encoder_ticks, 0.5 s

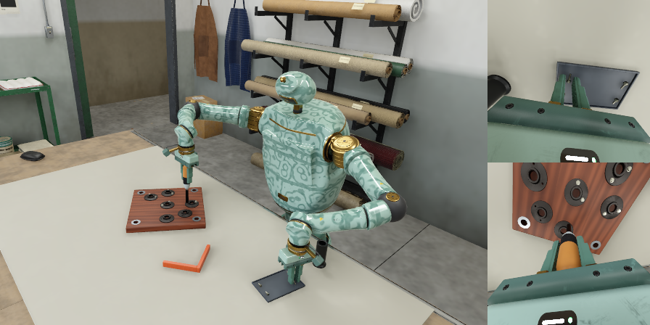R joints 110 52 -95 109 127 -108 91, 501 -246 146, 1 0 -100, 1 -100 0, 31. L joints 80 66 -81 105 107 -96 142, 482 360 19, 0 0 -100, 96 -28 0, 14. Torso joints 220. Base. Camera 1249 939 863, -61 -68 -42, -75 66 4
3298,2642,969,3291,3497,824,3084,31,2957,2803,1130,3242,3267,951,3660,14,220,0,0,2048

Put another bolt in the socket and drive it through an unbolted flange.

3290,2643,968,3289,3493,830,3079,0,2975,2813,1139,3231,3296,926,3647,14,219,0,0,2048
